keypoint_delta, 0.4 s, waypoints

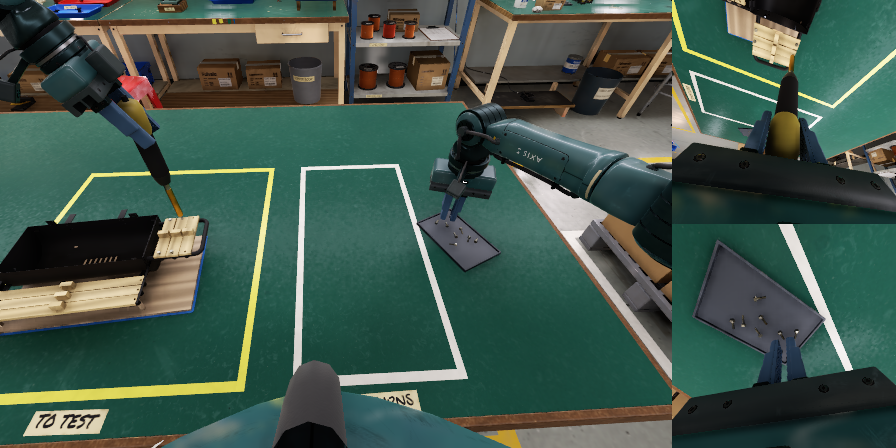R 240 474 503, 0 100 4, -97 -1 25, 9. L -292 256 455, 43 90 9, -22 0 98, 35. Base. Camera 505, 0 71 70, 100 0 0

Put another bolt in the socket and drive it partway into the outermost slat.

R500500500504500498496500501 L500502500508500466492500534 B500500500
